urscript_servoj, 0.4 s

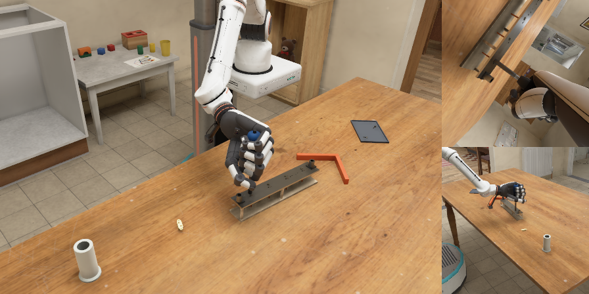R joints 57 45 87 -49 -52 -36, 631 -644 158, 55 -81 -18, 80 58 -17, 0, tips 49 92 145, 30 59 90, 8 56 92, -14 51 85, -31 48 81. Torso joints 448. Base. Camera 1114 -1167 717, -61 57 -55, 68 73 1
servoj([1.0029, 0.7910, 1.5191, -0.8476, -0.9001, -0.6222])
rq_move(255)
set_thumb([0.049, 0.092, 0.145])
set_index([0.030, 0.059, 0.090])
set_middle([0.008, 0.056, 0.092])
set_ring([-0.014, 0.051, 0.085])
set_little([-0.031, 0.048, 0.081])
set_torso([0.448])
set_base([0.000, 0.000, 0.0000])

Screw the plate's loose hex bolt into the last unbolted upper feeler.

servoj([1.0033, 0.7999, 1.5225, -0.8233, -0.9136, -0.6583])
set_thumb([0.049, 0.092, 0.146])
set_index([0.030, 0.061, 0.087])
set_middle([0.007, 0.065, 0.086])
set_ring([-0.016, 0.060, 0.078])
set_little([-0.031, 0.055, 0.073])
